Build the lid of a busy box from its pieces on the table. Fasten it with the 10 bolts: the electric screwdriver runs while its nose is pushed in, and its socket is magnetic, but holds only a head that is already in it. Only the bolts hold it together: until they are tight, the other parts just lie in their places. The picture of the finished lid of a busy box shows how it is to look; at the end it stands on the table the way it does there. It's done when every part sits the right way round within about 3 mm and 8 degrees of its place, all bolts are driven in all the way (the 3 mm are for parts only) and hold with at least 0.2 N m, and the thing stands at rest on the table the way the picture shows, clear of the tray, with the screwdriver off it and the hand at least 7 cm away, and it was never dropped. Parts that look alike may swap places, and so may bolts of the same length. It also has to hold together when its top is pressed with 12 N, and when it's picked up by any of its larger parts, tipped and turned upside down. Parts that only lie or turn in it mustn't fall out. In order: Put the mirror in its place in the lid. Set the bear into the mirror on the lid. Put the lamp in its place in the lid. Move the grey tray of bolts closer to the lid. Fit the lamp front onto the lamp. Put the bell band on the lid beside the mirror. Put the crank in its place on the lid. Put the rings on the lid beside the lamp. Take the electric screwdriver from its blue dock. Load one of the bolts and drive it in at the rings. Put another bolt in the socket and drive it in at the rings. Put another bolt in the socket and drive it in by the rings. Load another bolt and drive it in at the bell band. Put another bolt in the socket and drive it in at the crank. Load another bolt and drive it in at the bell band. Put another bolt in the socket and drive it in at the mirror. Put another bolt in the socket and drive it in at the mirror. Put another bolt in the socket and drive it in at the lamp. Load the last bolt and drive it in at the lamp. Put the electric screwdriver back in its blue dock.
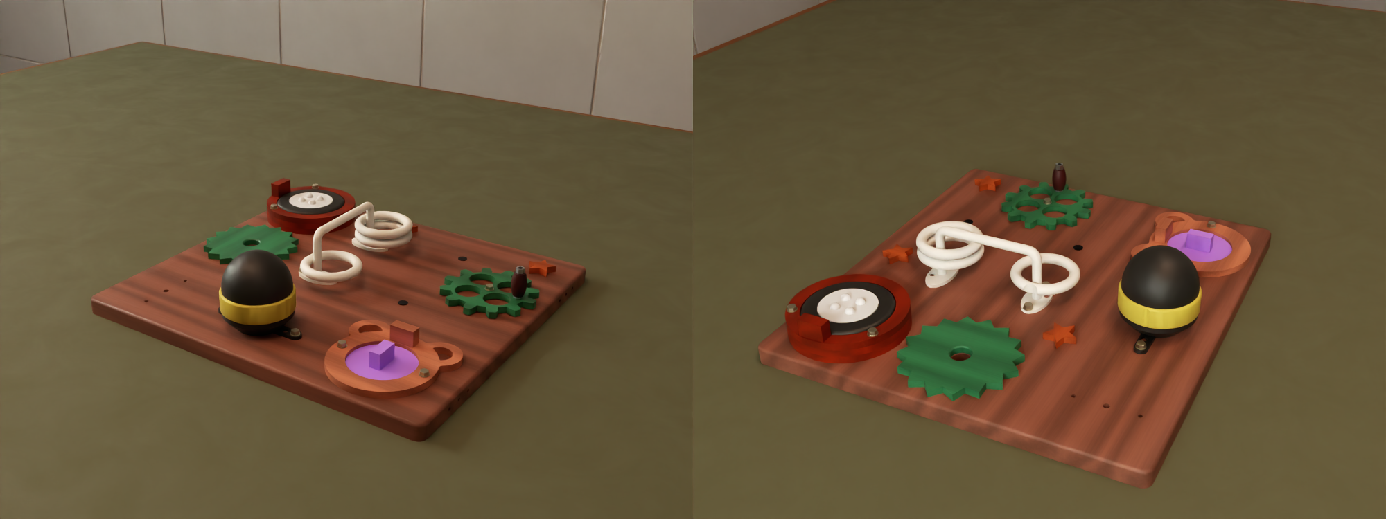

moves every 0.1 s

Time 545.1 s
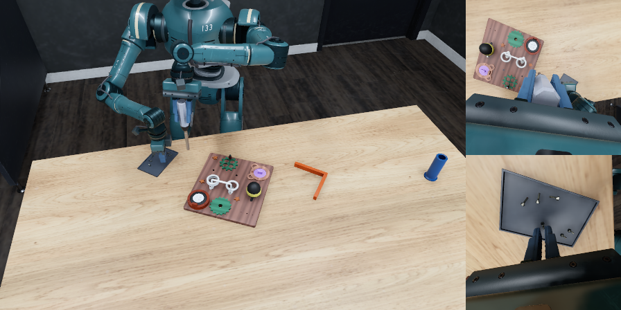C546 R425761493504600497500503600008e374716545 L459689469498594466401503516028e531650508

R500506501
R500504500
hold
hold
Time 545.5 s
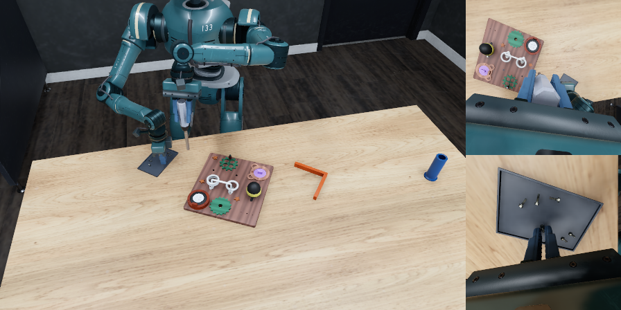C546 R425763493503600496499504600008e373716546 L459689469498594466401503516028e531650508

R500501500500500500497
hold
hold
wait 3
R500501499500500500497 L500499500
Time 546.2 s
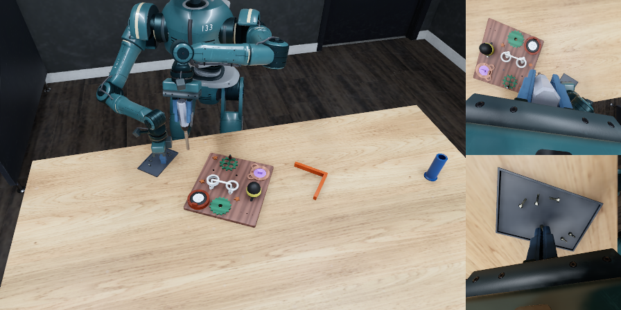C546 R425763493503600496499504600002e373716546 L459689469498594466401503516028e531650508

hold
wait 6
R500498500
R500493501
R501487500500497498500
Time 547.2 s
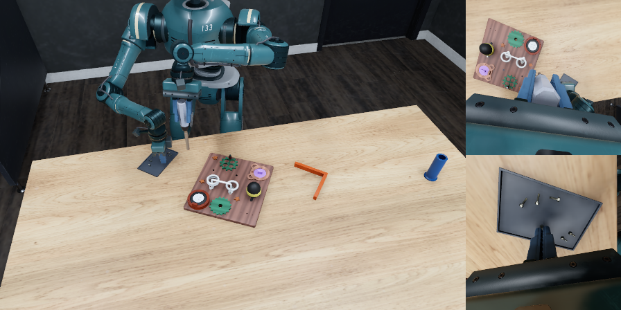C546 R425762493503600496499504600002e373716546 L459689468498594466401503516028e531650508

R504482498499492496500
R506483496498486494500
R508487494497479490500
R509492493496475488500
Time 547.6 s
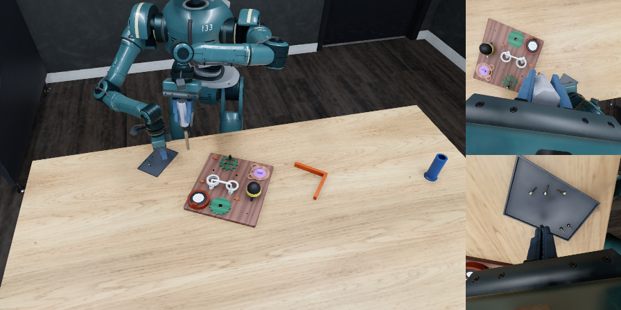C546 R428755491514599496479507597002e371713545 L459689469498594466401503516028e531650508

R511495492494473487500
R512496491491472486500
R512496492490472486500
R511496493489473487500
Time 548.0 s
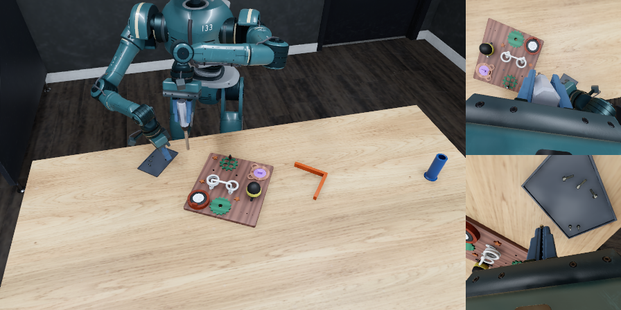C546 R434753486536593495444526579002e368713547 L459689469498594466401503516028e531650508

R511497493487473488500
R512497493485473488500
R511495493484475488500
R511494492483476487500
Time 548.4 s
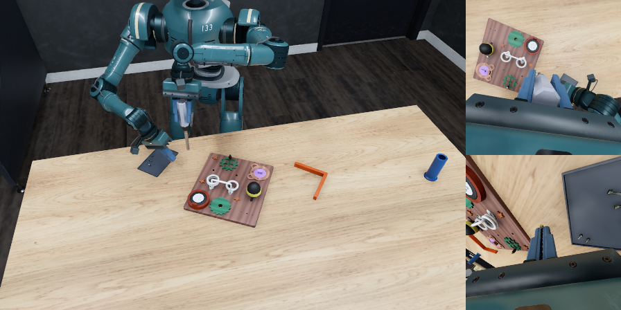C546 R441751483554584493426551544002e367714549 L459689469498594466401503516028e531650508

R511495491481476488500
R510495492480477489500
R510494492479478489500
R510494492478479489500
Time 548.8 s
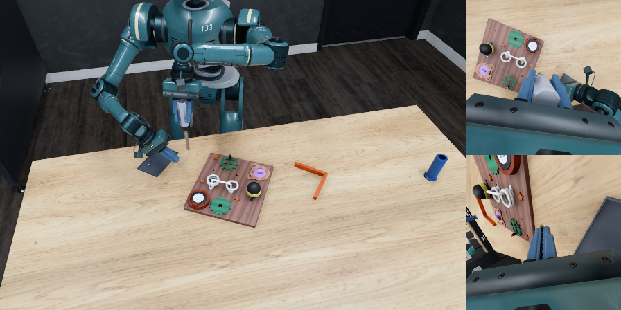C546 R447747479570571493429571500002e367717551 L459689469498594466401503516028e531650508

R510494492476480489500
R511494492475481489500
R511494492475483489500
R510494493473484489500
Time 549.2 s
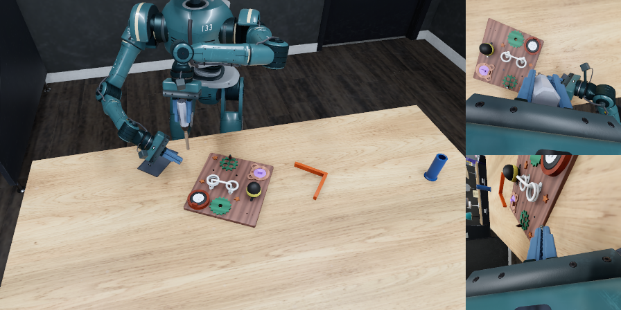C546 R452743477583555492447573456002e370721553 L459689469498594466401503516028e531650508

R509495493472485489500
R509494492472487490500
R510493492471488490500
R510493493470490490500
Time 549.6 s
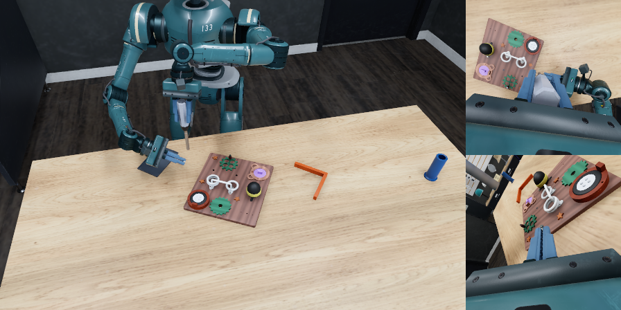C546 R456739475592537490471552420002e376725554 L459689469498594466401503516028e531650508

R509493493470491490500
R508494493471493491500 L500500500
R508494494473495492500 L500503500
R507495496478497493500 L500508500
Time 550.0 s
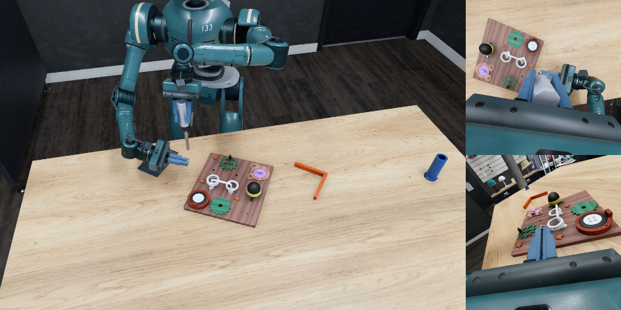C546 R459736474597519488485517403002e384729554 L459690468498594466401503516028e531650508

R504497497486498495500 L499513500
R502499498492499498500 L499517500
L499519500
R500499500499500500500 L499517500
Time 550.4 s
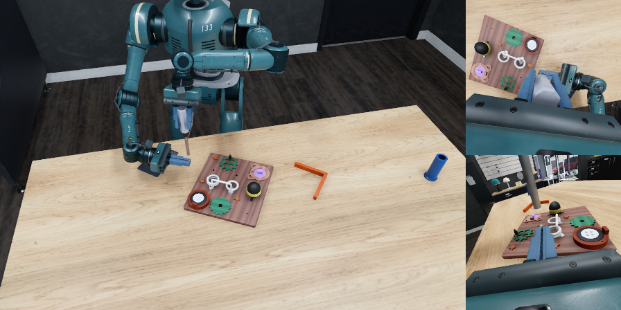C546 R460735473598513488487503401002e387730554 L458697468498594466401503516028e532653507

L499511501
L499505501
hold
hold
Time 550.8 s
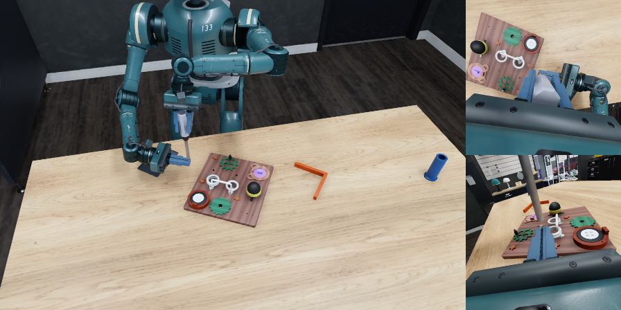C546 R460735473598513488487503401002e387730554 L458700469498594466401503516028e532655507

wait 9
L500500500
L500501500
L501502500
L501504500
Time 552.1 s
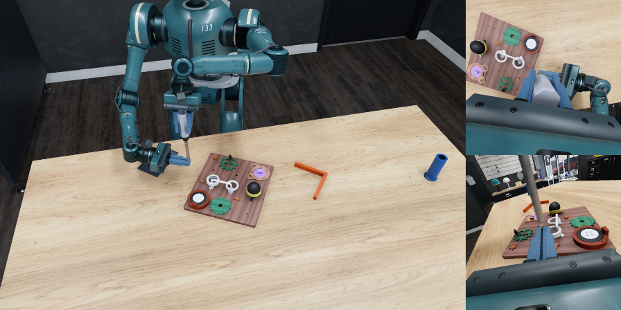C546 R460735473598513488487503401002e387730554 L458701468498594466401503516028e532655507

L501505501
L500506501
L500506501
L500506501
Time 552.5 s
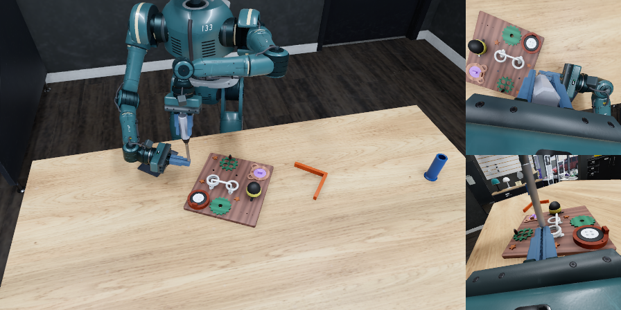C546 R460736473598513488487503401002e387730554 L458703469498594466401503516028e532657506

L500506501
L500506500
L500506500
hold
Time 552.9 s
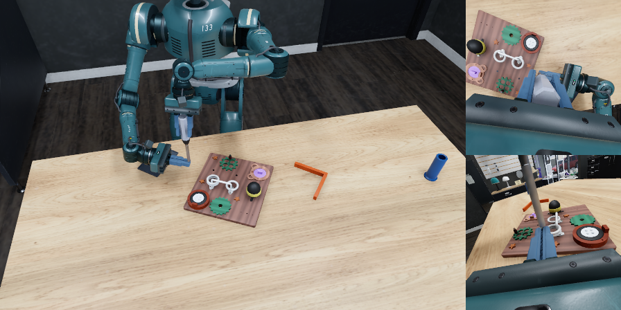C546 R460736473598514488487503401002e387730554 L458704469498594466401503516028e532657506

hold
hold
L501502500
L501500501
